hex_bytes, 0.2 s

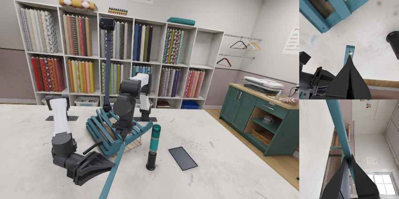R -94 430 371, 96 2 -28, 7 -99 16, 10. L -74 415 512, -9 96 -26, 99 6 -11, 0. Camera 556, 4 37 93, 99 -11 0

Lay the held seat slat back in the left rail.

80A7B68028148047CEFFF8067FD7FF7FF80A7E3FEF
